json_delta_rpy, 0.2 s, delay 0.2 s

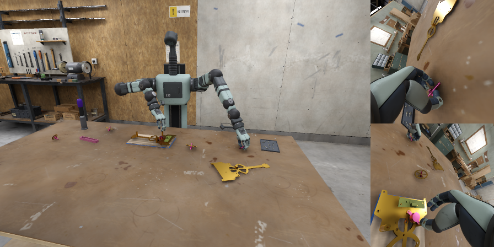R 559 -35 95, 0 -2 -100, 79 61 -1, 28, tips 12 19 104, 20 60 106, 6 59 105, -9 34 55. L 626 438 1, -6 17 -98, -95 -32 0, 6, tips 15 -25 91, 15 -53 92, 5 -36 62, -8 -34 55. Base. Camera 1662 139 526, -94 -3 -34, -3 100 0

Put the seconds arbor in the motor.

{"left": {"grip": 0.00, "index": {"index_x": 0.7, "index_y": 3.2, "index_z": 0.1}}}
